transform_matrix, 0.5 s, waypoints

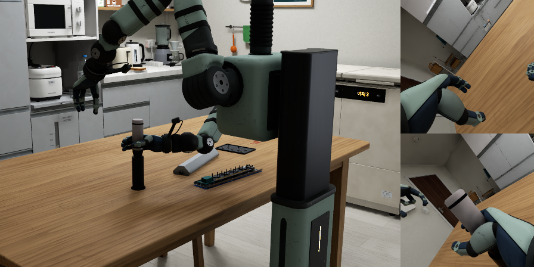R 443 158 922, -1 100 1, 100 1 -1, 31, tips 13 13 105, 18 54 105, 3 59 105, -10 59 102. L 468 293 1048, 0 0 -100, -100 -1 0, 55, tips 13 -6 104, 20 -73 105, 6 -73 105, -9 -34 55. Base. Camera -766 1222 1326, 63 -74 -23, -76 -65 1
right matrix: 0.010 1.000 -0.005 0.443 -0.009 0.005 1.000 0.158 1.000 -0.010 0.009 0.922; gripper: 0.031; thumb: 0.013 0.013 0.105; index: 0.018 0.054 0.105; middle: 0.003 0.059 0.105; ring: -0.010 0.059 0.102
left matrix: 0.010 -1.000 -0.003 0.468 -1.000 -0.010 0.003 0.293 -0.003 0.003 -1.000 1.048; gripper: 0.055; thumb: 0.013 -0.006 0.104; index: 0.020 -0.073 0.105; middle: 0.006 -0.073 0.105; ring: -0.009 -0.034 0.055
base: 0.000 0.000 0.000

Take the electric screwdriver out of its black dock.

right gripper: 0.016; thumb: 0.013 0.023 0.105; index: 0.018 0.052 0.105; middle: 0.003 0.049 0.105; ring: -0.010 0.050 0.102
left thumb: 0.013 -0.005 0.104; index: 0.020 -0.074 0.105
